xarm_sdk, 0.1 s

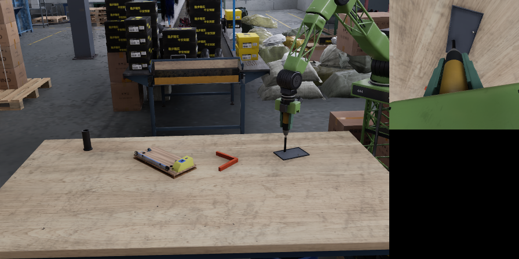R 882 10 136, 2 0 -100, -20 98 0, 34. Base. Camera 2242 1247 845, -52 -77 -37, -82 57 -3
arm.set_servo_cartesian([881.7, 10.2, 135.5, -179.9, 1.0, -168.5])
arm.set_gripper_position(276)
base.move(0.0, 0.0, 0.0)

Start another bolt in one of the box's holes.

arm.set_servo_cartesian([881.7, 12.3, 135.5, -179.9, 1.0, -176.5])
arm.set_gripper_position(195)
